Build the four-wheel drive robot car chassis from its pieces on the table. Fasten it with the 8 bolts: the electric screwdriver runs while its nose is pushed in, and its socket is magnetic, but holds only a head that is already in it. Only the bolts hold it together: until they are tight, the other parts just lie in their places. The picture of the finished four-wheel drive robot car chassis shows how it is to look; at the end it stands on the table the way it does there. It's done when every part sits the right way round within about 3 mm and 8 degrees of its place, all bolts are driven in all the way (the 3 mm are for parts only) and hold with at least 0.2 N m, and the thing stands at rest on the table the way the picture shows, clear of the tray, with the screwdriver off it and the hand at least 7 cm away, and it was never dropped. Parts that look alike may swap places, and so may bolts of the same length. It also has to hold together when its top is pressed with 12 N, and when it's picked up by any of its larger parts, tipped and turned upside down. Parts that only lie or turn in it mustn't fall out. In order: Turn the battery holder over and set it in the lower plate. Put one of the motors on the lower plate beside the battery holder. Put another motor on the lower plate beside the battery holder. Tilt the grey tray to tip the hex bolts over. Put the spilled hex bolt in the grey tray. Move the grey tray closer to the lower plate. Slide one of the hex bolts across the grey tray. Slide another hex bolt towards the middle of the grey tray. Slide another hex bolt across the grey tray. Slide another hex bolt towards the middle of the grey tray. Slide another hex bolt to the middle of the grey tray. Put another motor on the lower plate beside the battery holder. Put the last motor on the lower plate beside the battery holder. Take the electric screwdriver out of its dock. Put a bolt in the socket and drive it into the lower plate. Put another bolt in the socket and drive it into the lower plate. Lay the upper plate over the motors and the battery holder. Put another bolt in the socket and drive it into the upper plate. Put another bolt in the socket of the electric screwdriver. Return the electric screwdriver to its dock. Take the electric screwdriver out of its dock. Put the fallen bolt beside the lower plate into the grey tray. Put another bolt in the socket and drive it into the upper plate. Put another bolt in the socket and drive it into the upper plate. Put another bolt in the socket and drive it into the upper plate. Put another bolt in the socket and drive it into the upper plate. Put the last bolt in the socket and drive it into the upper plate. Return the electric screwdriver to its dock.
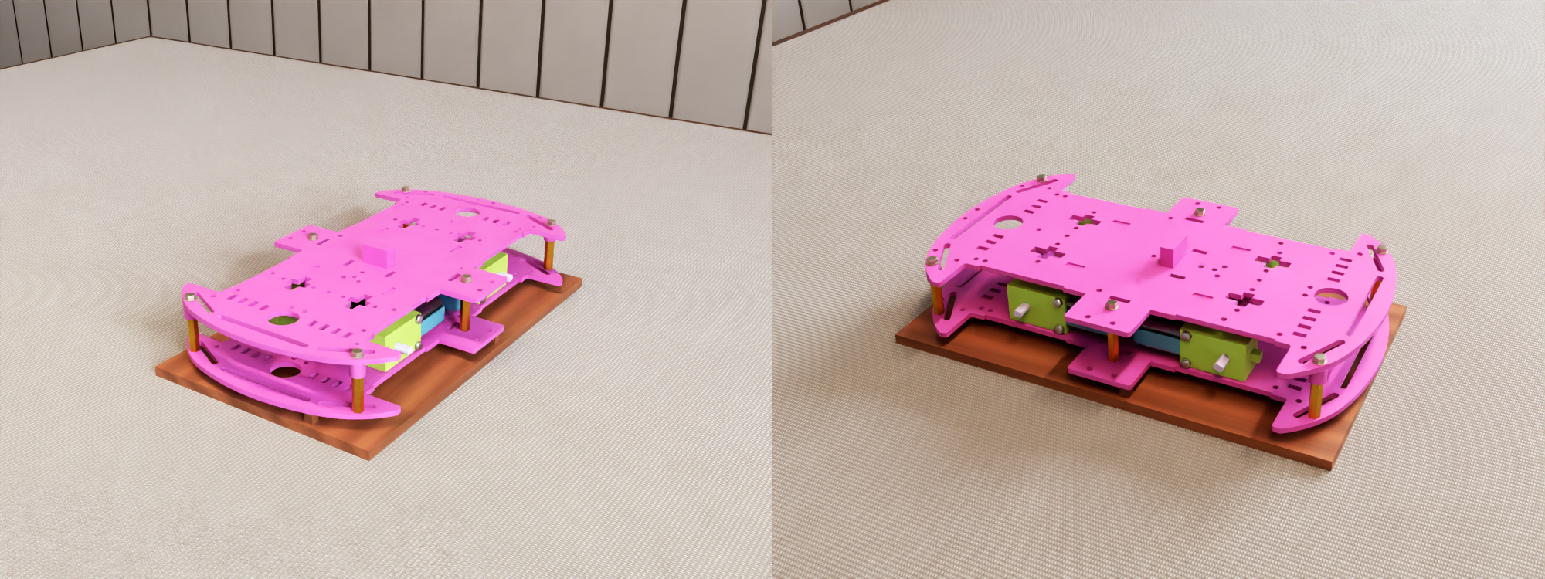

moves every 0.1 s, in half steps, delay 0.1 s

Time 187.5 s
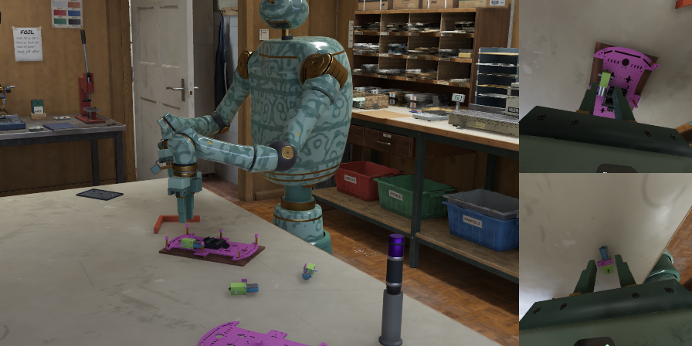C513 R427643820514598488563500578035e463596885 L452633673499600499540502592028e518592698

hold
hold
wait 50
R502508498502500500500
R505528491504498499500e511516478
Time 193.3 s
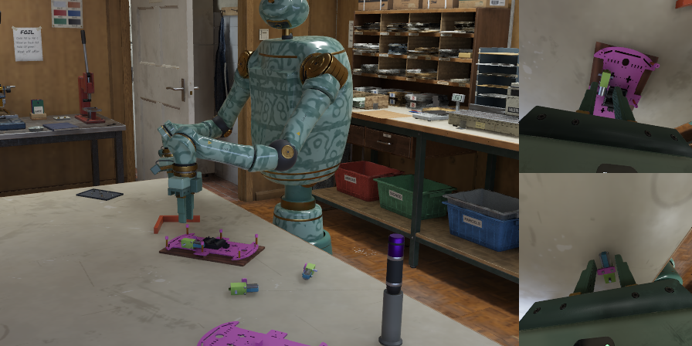C513 R428651818515598490562498578035e466600879 L452633673499600499540502592028e518591698

R504516497
R502506500
hold
hold
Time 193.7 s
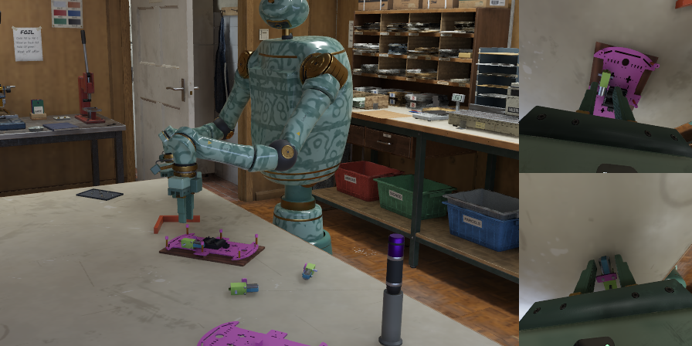C513 R428654818514598491562498578035e467601879 L452633673499600499540502592028e518591698

R500500500500500500466
hold
hold
hold
R500492500
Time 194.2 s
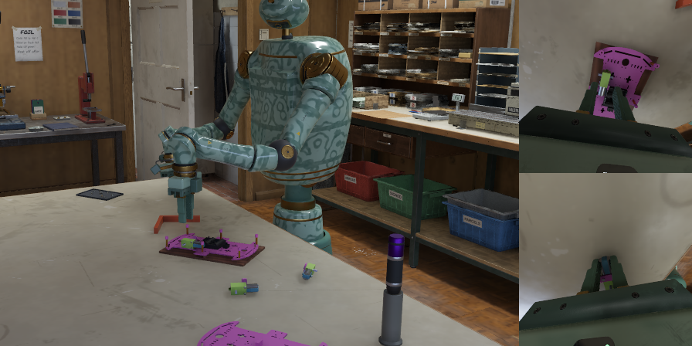C513 R428655818515598491562498578019e467601879 L452633673499600499540502592028e518591698

R500476500
R500460500e487492508
R500446502
R500444502
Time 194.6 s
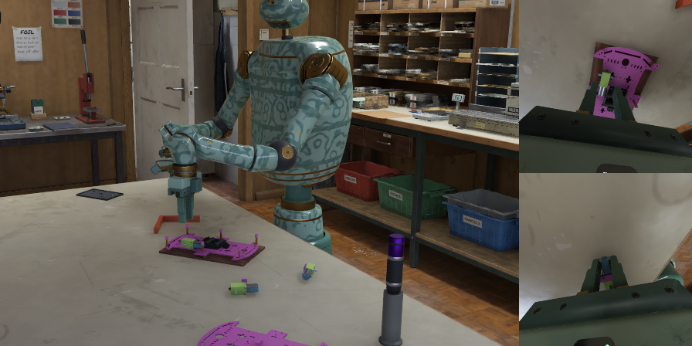C513 R428645818514599491562499578019e464599881 L452633673499600499539502592028e518592698

R500452500
R500466500
hold
R500496500
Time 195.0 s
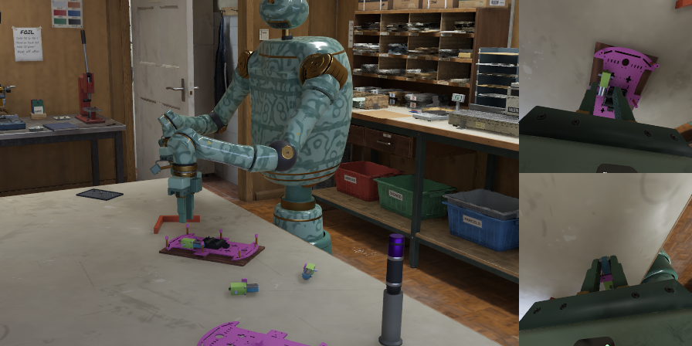C513 R428639818514599491562498578019e460595883 L452633673499600499540502592028e518592698

hold
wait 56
R500496490499498504500 L500496512504502501500
R503490469496492515500e509516480 L499492533515504506500
R506484446494486527500 L496490555526506512500
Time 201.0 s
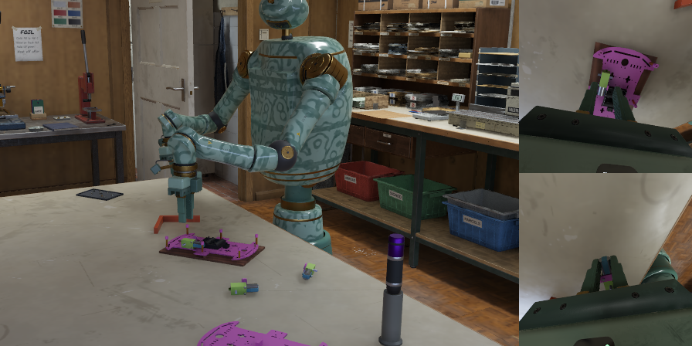C513 R428639816512599490561501579019e461596881 L452632675498600502540499591028e519592699

R509478426494484537500 L496486578535510517500
R509476414493480544500 L496484592543512518504e512524526
R509472412491478546500 L494480594545512519500
R509470412489480546500 L492478596545512519500
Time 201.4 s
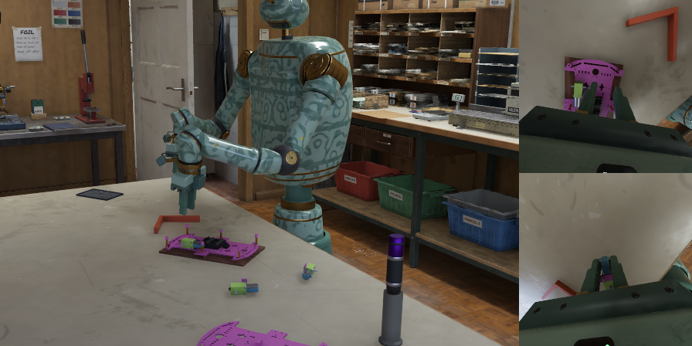C513 R430634799485598485546520586019e464603870 L451630693487595530549480585032e522597704

R511468411489480546500 L497476600545512519500
R512470409491478546500 L497478600548512521500e513524534
R512470405491478546500 L495478600548512521500
R512470407491478546500 L494476594545512519503e505520544
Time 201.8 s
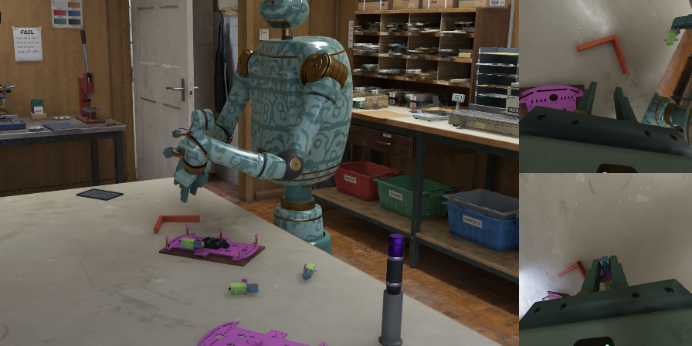C513 R433627776452583473518540590019e465606859 L450625717476573565562460568032e525602711

R514468407491478546500 L496474590543512518500
R513468411491478544500 L498478577537510517496
R511470415490478542500 L498484555526508512500
R509474428492480538500 L499490533515504508500
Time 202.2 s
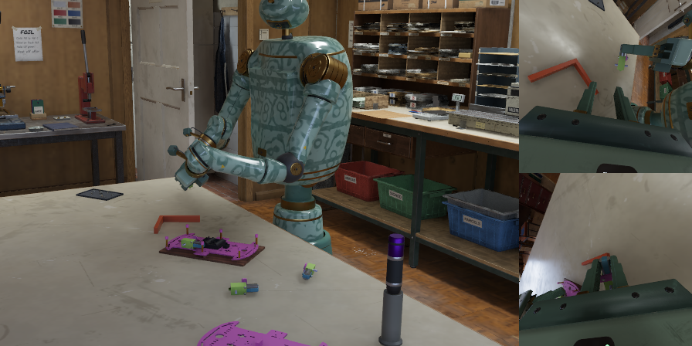C513 R435621759435564460492547588019e461605848 L449621733475551582571452552031e525605719

R508482446494486527500 L500496514507502503500e498504514
R505490469496492517500
R502496488
R500498498500498502500
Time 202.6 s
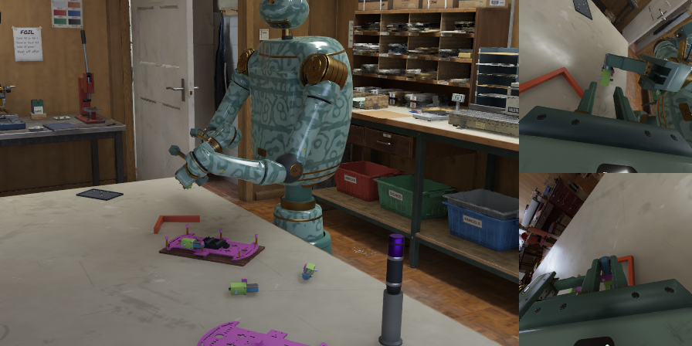C513 R437617748428550452476547585019e459604843 L448620735475547585573451548031e525606721

hold
hold
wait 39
L500500502
L500510512500498498500
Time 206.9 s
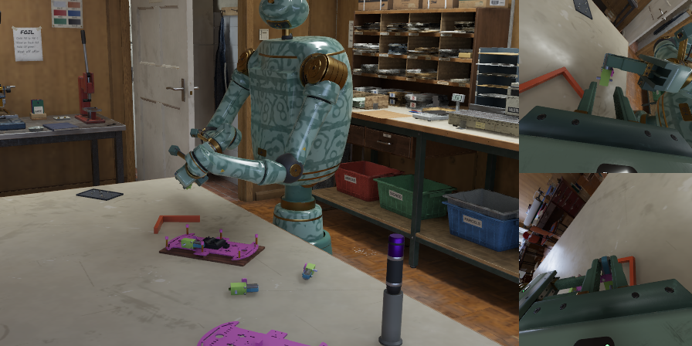C513 R437617748428550452475547585019e459604844 L449620735475547585573451548031e525606721

L498520525498496498500
L495520531
L492516529
L493512523
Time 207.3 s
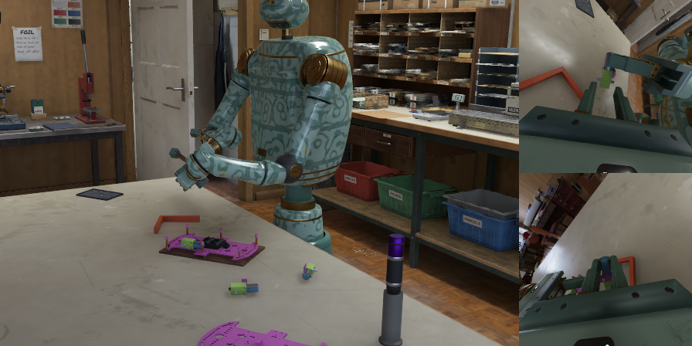C513 R437617748428550452475547585019e459604844 L447624741474548584572451550031e525607727

L498508516
R502498500 L500504510
hold
hold
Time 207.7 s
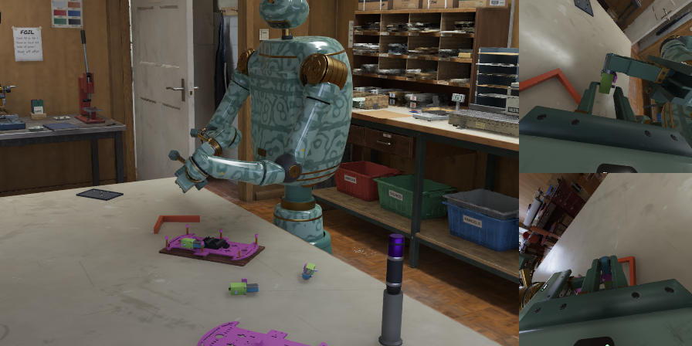C513 R437617748428550452475547585019e459604843 L447626744474548584572451550031e524608729

L500500498500500500469
hold
hold
L502498500
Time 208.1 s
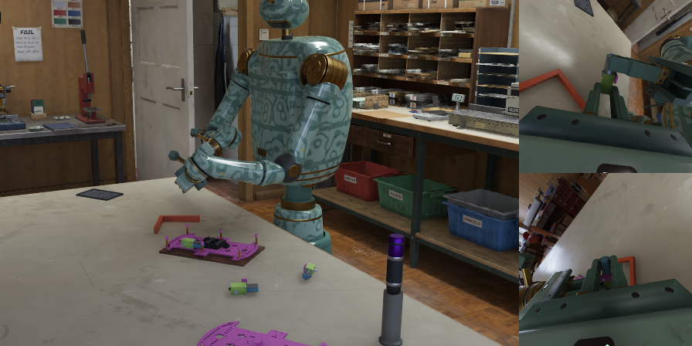C513 R437617748428550452475547585019e459604843 L447626743474548584572451550018e524608729

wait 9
R500500500500500500519
hold
hold
hold
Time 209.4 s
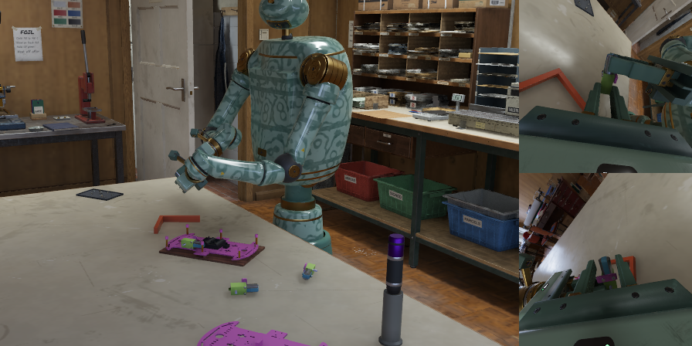C513 R437617748428550452475547585038e459604843 L447626743474548584572451550018e524608729

Re488492498
Re458474492
Re435456486
Re430446478
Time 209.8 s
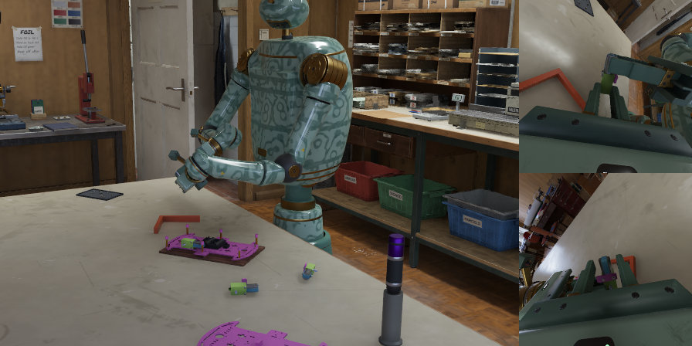C513 R437617748428550451475547585038e451599842 L447626743474548584572451550018e524608729

Re435440473
Re441434469
Re446432466
Re451428459
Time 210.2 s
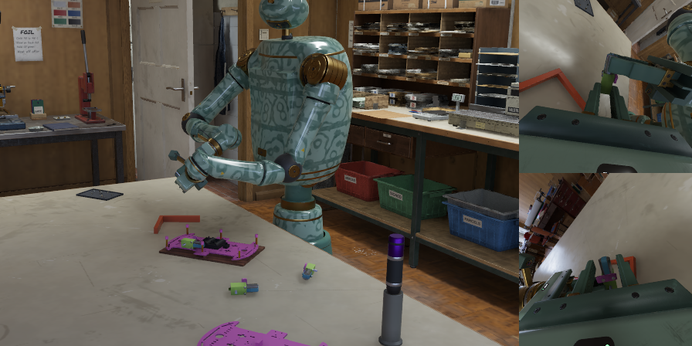C513 R437617748428549451475547585038e437585835 L447625743474548584572451550018e524607729

Re457426454
Re466422451
Re473418445
Re483414440
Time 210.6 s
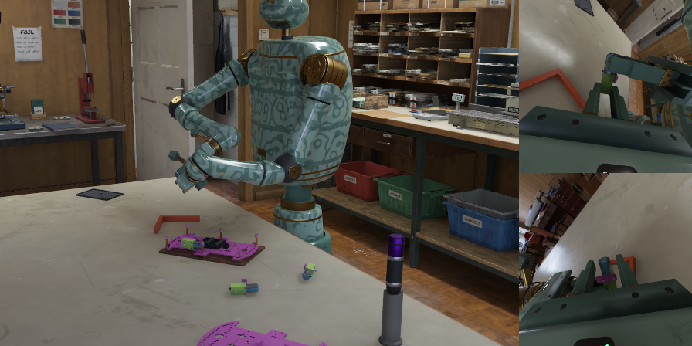C513 R437617748428549451475547585038e429567824 L447625743474548584572451550018e524608729

R507494505e491434453
R516486512
R527482518
R532478521e503512506
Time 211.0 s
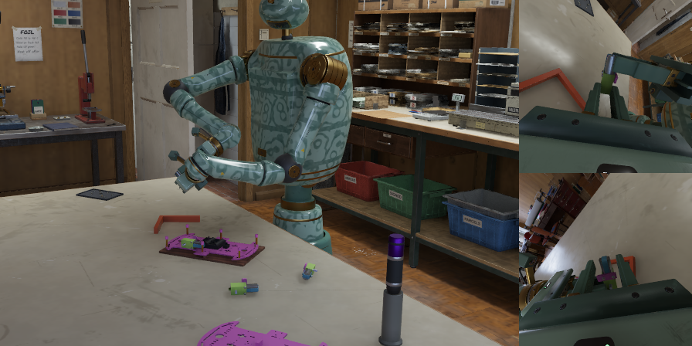C513 R439615750428550451475547585038e428560819 L447626743474548584572451550018e524608728

R531480518
R524484512
R513490508
hold
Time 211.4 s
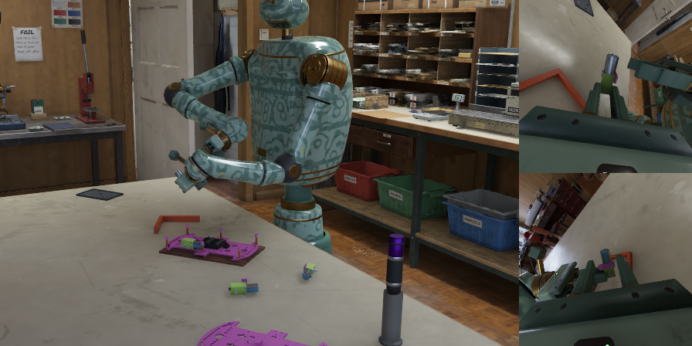C513 R445611754428550452475547585038e429562820 L447626743474548584572451550018e524608729

hold
hold
hold
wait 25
L504502489496498499500e500500498
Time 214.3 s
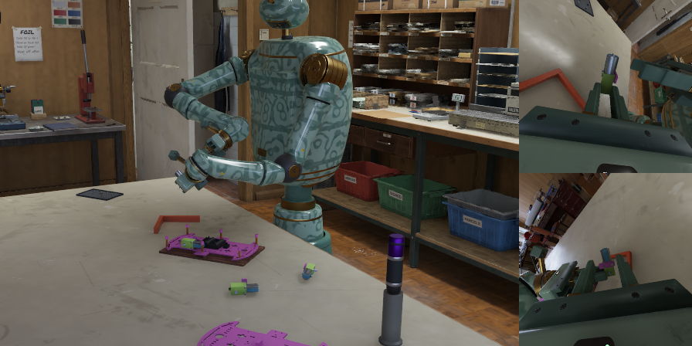C513 R445611754428550452475547585038e429563820 L447626743474548584571451550018e524608729

L511506468489496494500
L522510444480496491500
R502498500 L531512426474494490500e522498456
L536512416472492486500
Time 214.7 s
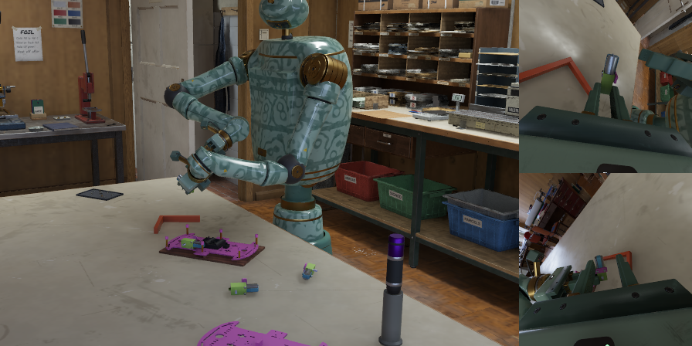C513 R445611754428550452475547585038e429562820 L452628729474563573565455561018e528607722

L536512416470492486500e523494450
L533512414470494486500
L534514416472494486500e519488455
L533512414470492486500
